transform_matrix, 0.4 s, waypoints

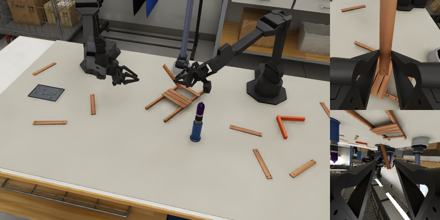R 332 -164 165, -40 85 -34, -87 -47 -17, 36. L 258 10 131, -16 -77 -62, -99 16 6, 20. Camera 1261 138 887, -72 -12 -69, -21 98 4
right matrix: 0.307 -0.866 -0.395 0.332 -0.226 -0.470 0.853 -0.164 -0.924 -0.173 -0.340 0.165; gripper: 0.036
left matrix: -0.054 -0.986 -0.160 0.258 -0.623 0.159 -0.766 0.010 0.780 0.058 -0.623 0.131; gripper: 0.020

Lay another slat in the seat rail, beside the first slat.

right matrix: 0.502 -0.728 -0.467 0.345 -0.222 -0.630 0.744 -0.194 -0.836 -0.269 -0.478 0.156
left matrix: -0.194 -0.969 -0.154 0.249 -0.768 0.247 -0.590 0.023 0.610 0.004 -0.792 0.122; gripper: 0.015
